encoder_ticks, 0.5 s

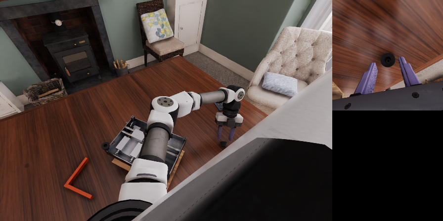R joints 35 79 97 65 74 93 -58, 404 -516 43, -34 30 -89, -66 -75 0, 44. Torso joints 665. Base. Head -35 48. Camera 234 -45 695, 55 -38 -74, -57 -82 0
2442,2950,3153,2786,2890,3109,1386,44,665,0,0,2048,1649,2595

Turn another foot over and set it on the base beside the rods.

2442,2935,3167,2796,2902,3095,1394,44,665,0,0,2048,1650,2595
